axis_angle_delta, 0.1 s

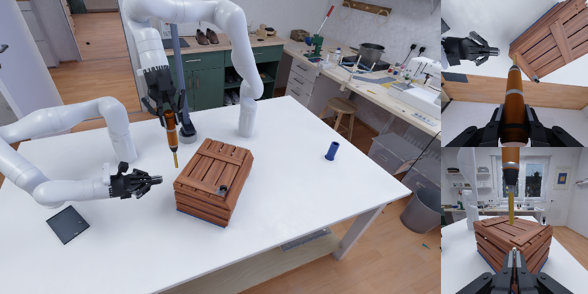R 423 -222 183, 0 99 -15, 100 0 0, 2. L 418 -140 422, 47 7 -88, -14 99 0, 31. Camera 1016 -216 807, -71 29 -64, 36 93 3

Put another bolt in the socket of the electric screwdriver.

right position: 0.0 0.0 0.0; rotation: 0.89 0.01 -0.45 0.1; gripper: 0.2
left position: 0.8 -3.8 -0.2; rotation: -0.52 -0.84 -0.14 0.6; gripper: 0.1
